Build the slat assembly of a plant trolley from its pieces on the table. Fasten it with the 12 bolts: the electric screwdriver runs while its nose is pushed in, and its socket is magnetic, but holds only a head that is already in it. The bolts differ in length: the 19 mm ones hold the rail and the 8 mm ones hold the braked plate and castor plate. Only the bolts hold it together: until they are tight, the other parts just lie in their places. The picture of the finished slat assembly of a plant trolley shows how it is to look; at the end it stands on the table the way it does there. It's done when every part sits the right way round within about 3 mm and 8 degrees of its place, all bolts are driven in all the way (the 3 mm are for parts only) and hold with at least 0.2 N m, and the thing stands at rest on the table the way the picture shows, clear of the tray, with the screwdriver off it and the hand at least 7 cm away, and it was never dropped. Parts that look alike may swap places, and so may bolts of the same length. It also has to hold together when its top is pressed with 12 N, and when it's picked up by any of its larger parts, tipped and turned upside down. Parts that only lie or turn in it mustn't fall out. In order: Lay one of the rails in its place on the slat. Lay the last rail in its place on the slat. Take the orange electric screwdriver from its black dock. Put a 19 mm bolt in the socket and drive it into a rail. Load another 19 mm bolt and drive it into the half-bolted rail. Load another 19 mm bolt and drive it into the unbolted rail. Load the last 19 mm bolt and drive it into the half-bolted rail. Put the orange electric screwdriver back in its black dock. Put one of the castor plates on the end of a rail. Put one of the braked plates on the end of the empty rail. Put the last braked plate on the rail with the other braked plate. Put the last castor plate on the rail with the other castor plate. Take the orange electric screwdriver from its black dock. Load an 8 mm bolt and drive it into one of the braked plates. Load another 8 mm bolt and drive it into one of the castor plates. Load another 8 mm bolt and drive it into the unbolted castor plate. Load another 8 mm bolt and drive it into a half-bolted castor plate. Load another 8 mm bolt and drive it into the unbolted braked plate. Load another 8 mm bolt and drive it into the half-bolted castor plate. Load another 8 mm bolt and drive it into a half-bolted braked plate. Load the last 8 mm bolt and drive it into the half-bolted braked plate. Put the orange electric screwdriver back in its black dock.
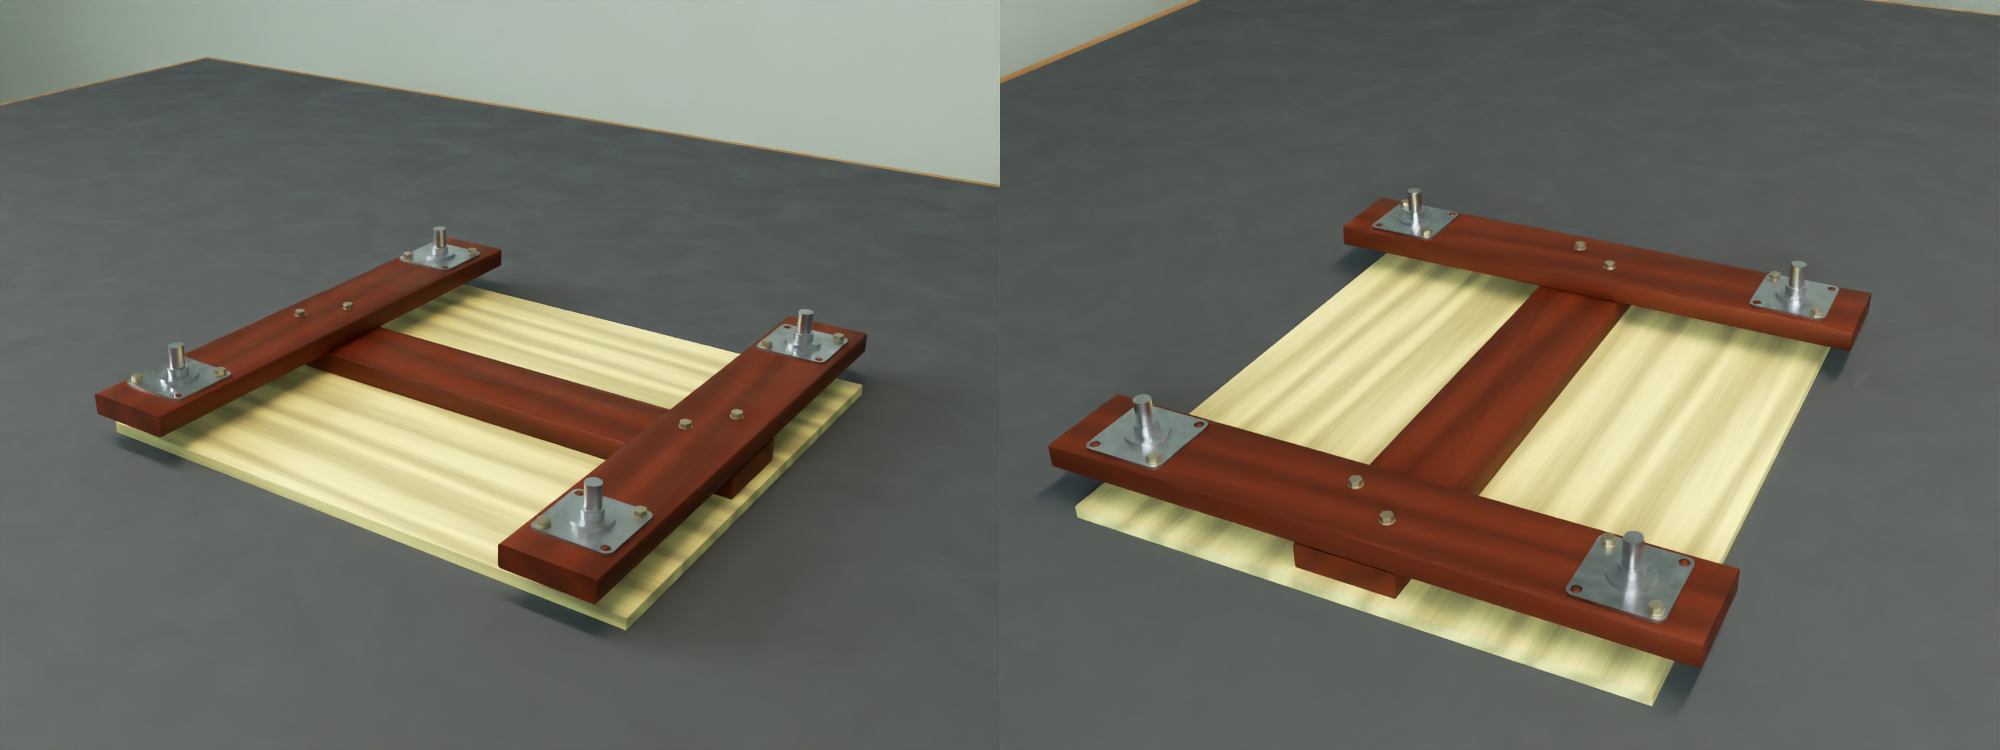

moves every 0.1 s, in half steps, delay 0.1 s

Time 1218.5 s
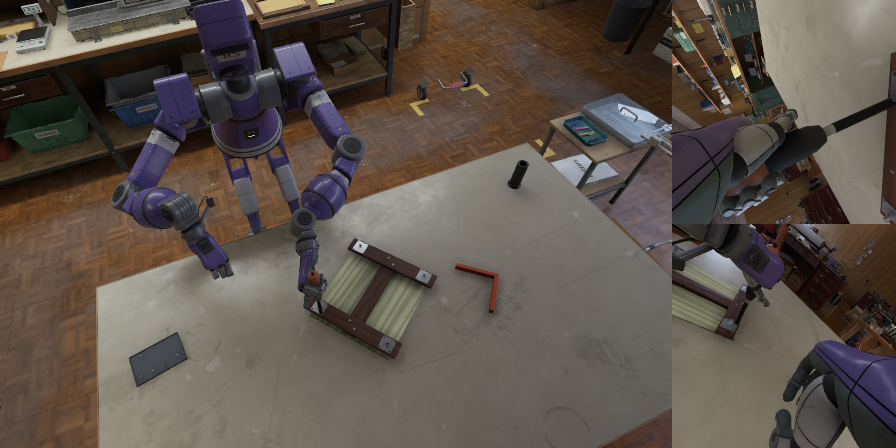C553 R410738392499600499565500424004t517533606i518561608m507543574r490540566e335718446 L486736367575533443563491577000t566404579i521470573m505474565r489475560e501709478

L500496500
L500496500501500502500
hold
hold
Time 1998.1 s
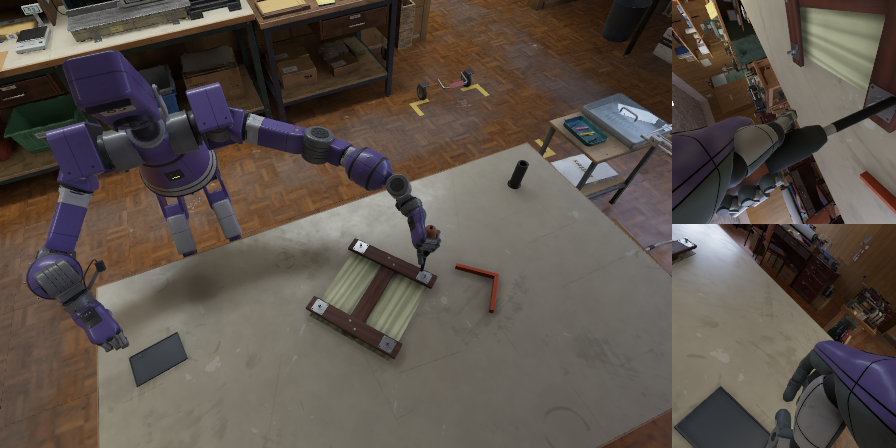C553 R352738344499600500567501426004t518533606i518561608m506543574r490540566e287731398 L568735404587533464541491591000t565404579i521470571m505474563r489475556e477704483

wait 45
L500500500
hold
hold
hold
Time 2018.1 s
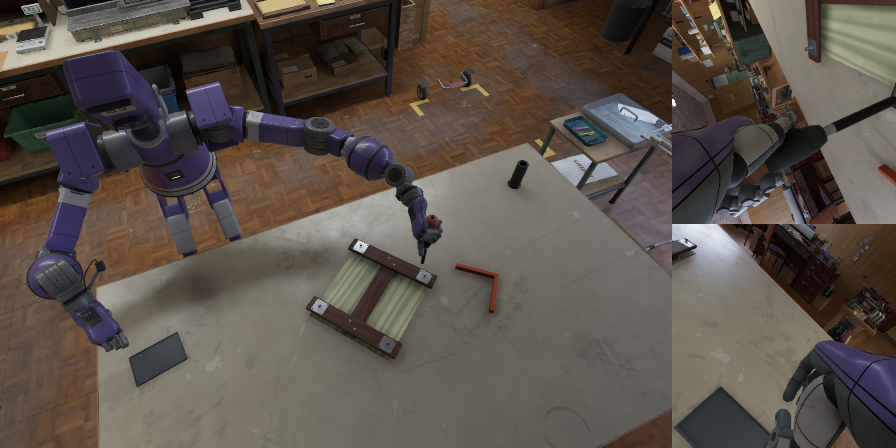C553 R352738344499600500567501426004t518533606i518561608m506543574r490540566e287731398 L567723403587533463542491591000t565404579i521470571m505474563r489475556e478698487

L415458472500506500500e503462557
L399478467499508503500
L397486468499510503500
L396488466499510503500
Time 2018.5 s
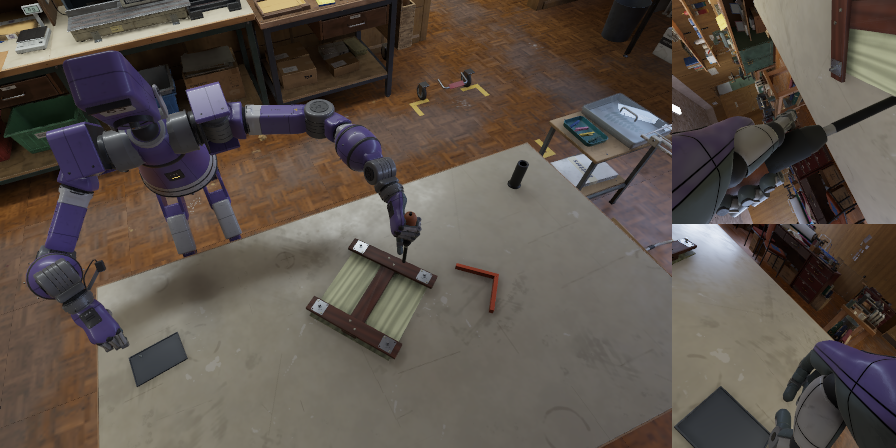C553 R352738344499600500567501426004t518533606i518561608m506543574r490540566e287731398 L548713397585533459546491588000t565404579i521470571m505474563r489475556e479691498

L399488467499510503500
L396488466501508502500
L399488467501508502500
L399486467500508500500
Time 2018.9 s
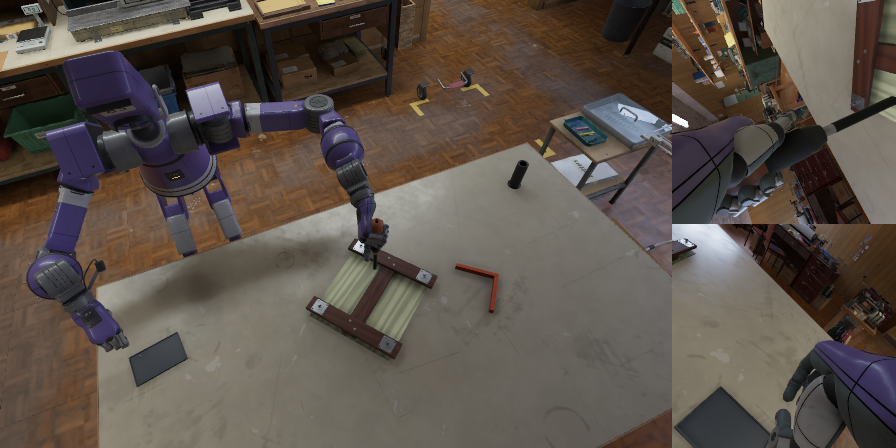C553 R352738344499600500567501426004t518533606i518561608m506543574r490540566e287731398 L526711390582533453552491585000t565404579i521470571m505474563r489475556e479690503

L397488468500508500500
L399486467499508503500
L403484465499510503500
L403486465501510502500e502500470
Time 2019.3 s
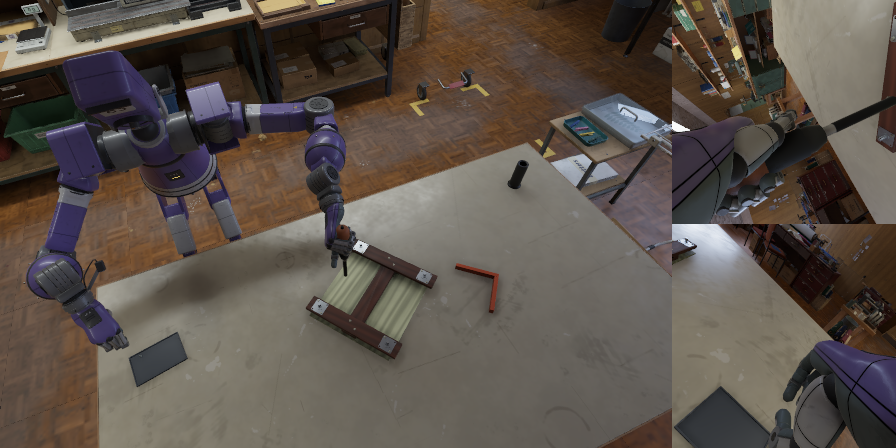C553 R352738344499600500567501426004t518533606i518561608m506543574r490540566e287731398 L504708383579533448557492582000t565404579i521470571m505474563r489475556e479691501

L401490466500508500500
L402492468500508500500
L399494467501510502500
L399492467501508502500
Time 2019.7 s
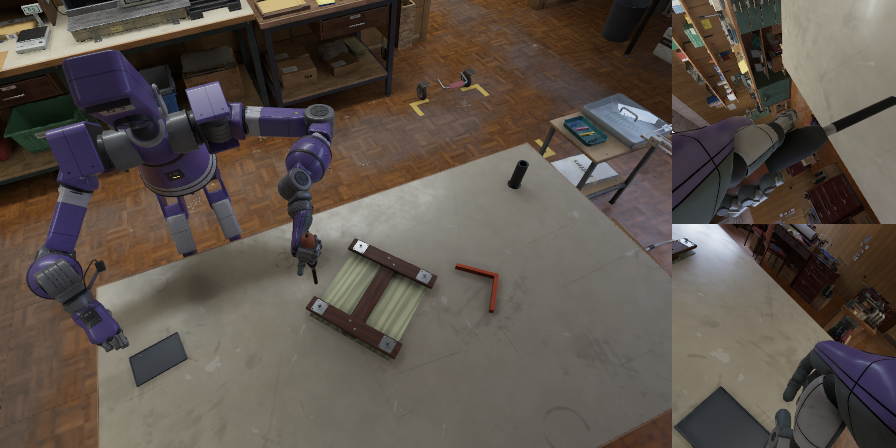C553 R352738344499600500567501426004t518533606i518561608m506543574r490540566e287731398 L483706375575533443562492578000t565404579i521470571m505474563r489475556e479692494

L400492469500508500500
L400490469500508500500
L405488469500508500500e488502434
L415488472501508502500
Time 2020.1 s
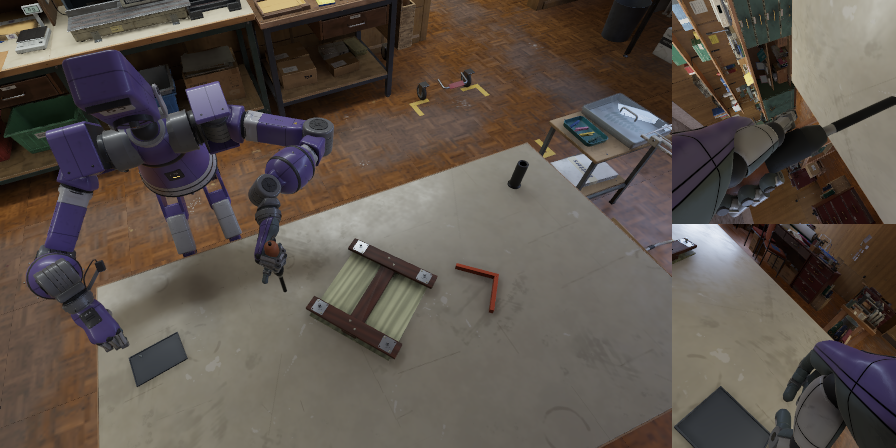C553 R352738344499600500567501426004t518533606i518561608m506543574r490540566e287731398 L462704368572533439567492574000t565404579i521470571m505474563r489475556e478695481

L426490476501508502500
L440494480
L452494482500504500500
L464494487
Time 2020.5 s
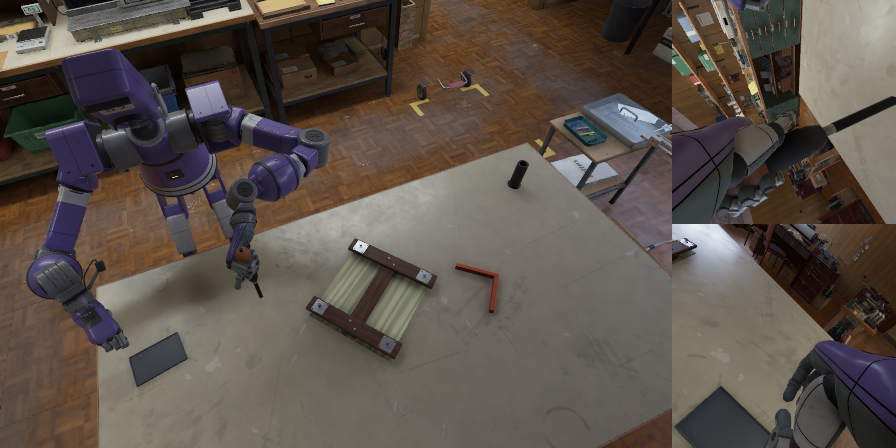C553 R352738344499600500567501426004t518533606i518561608m506543574r490540566e286731398 L448703364569533436570492571000t565404579i521470571m505474563r489475556e475695470

L478496493
L489498497501502502500
hold
hold
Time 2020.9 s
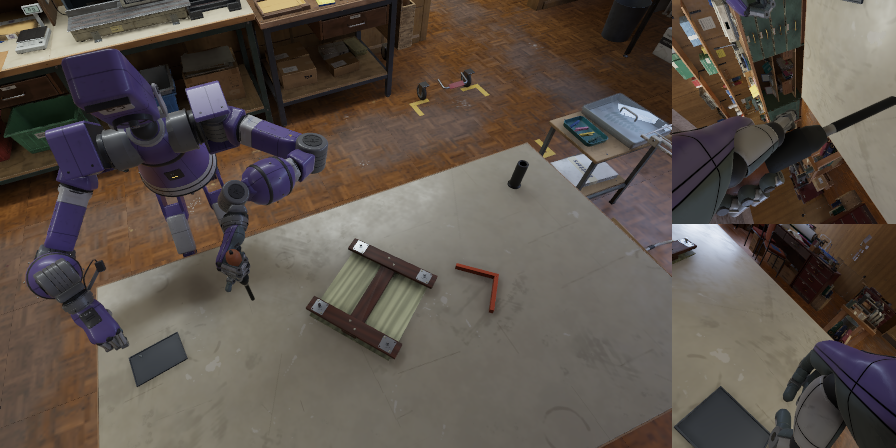C553 R352738344499600500567501426004t518533606i518561608m506543574r490540566e286731398 L443702362568533435571492570000t565404579i521470571m505474563r489475556e473696465

hold
L501500502502500499500
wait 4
Re492492497
Re473472492
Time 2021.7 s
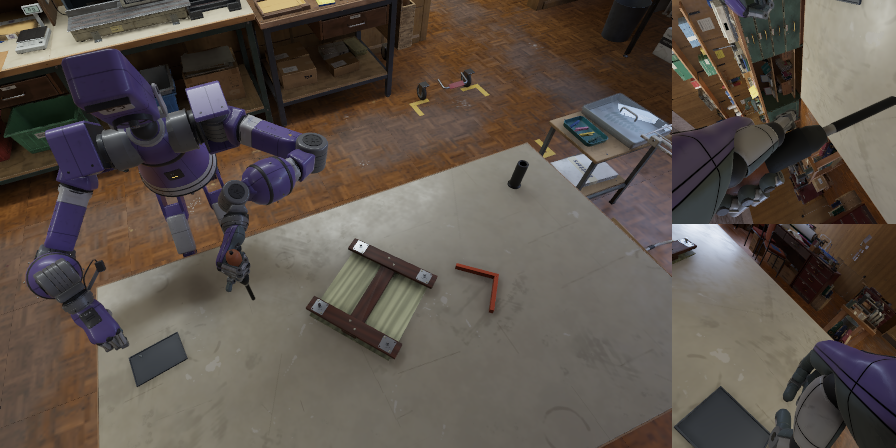C553 R352738344499600500567501426004t518533606i518561608m506543574r490540566e286731398 L443702362568533435571491570000t565404579i521470571m505474563r489475556e473696465

Re458454488
Re453446488
Re458444488
Re463444490
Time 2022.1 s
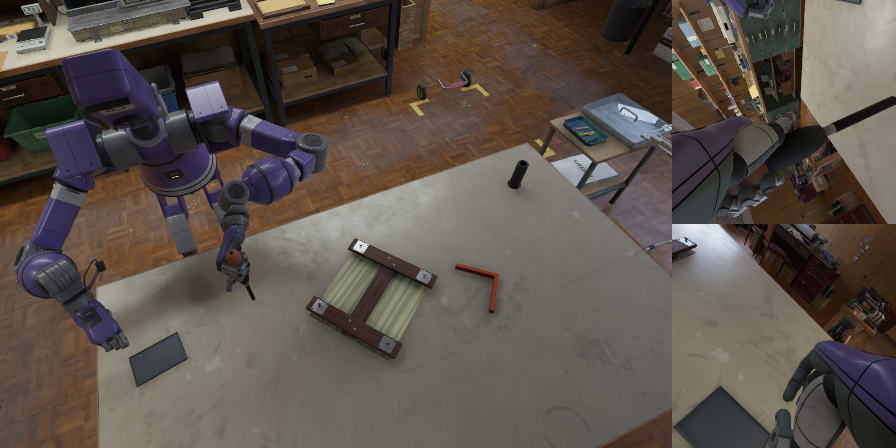C553 R352738344499600500567501426004t518533606i518561608m506543574r490540566e279722396 L443702362568533435571491570000t565404579i521470571m505474563r489475556e473696465

Re469444493
Re472444494
Re479452495
hold
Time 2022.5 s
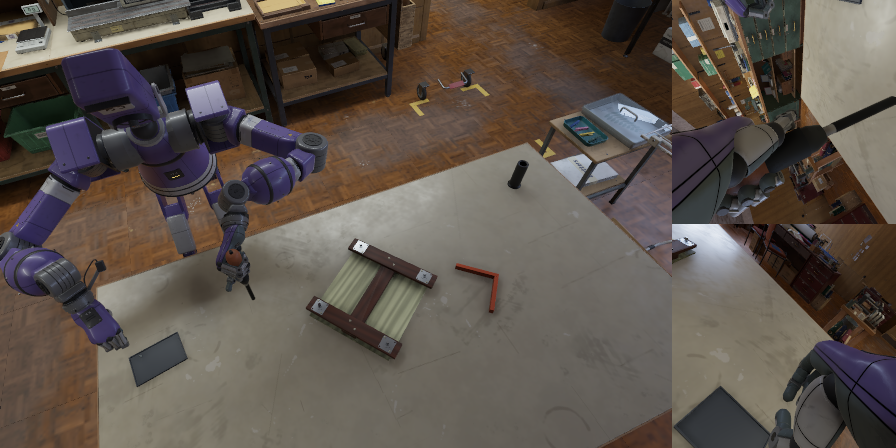C553 R352738344499600500567501426004t518533606i518561608m506543574r490540566e272710395 L443702362568533435571491570000t565404579i521470571m505474563r489475556e473696465

hold
hold
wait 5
B499501500
B495505500
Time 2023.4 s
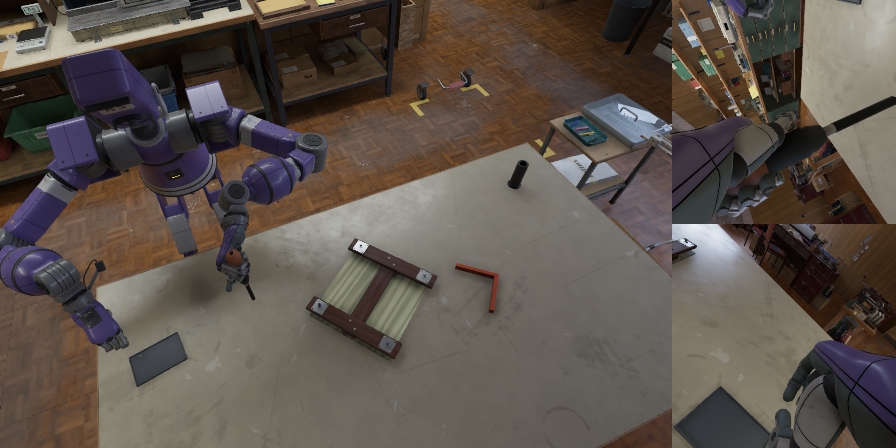C553 R352738344499600500567501426004t518533606i518561608m506543574r490540566e271707394 L443702362568533435571491570000t565404579i521470571m505474563r489475556e473696465

L498498501 B489513500
B481521500
B475527500
B473530501
